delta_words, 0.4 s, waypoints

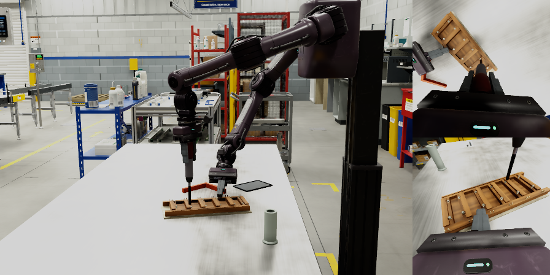R 48 535 1636, -16 51 -84, -98 -1 18, 0. L -64 368 1526, 5 100 -3, -57 0 -82, 34. Base. Camera 1336, 0 19 98, 100 1 0

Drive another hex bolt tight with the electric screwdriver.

R right 2 down 5 away 2 tipaway 1 open 1 L left 38 up 6 near 9 close 34 B500500500
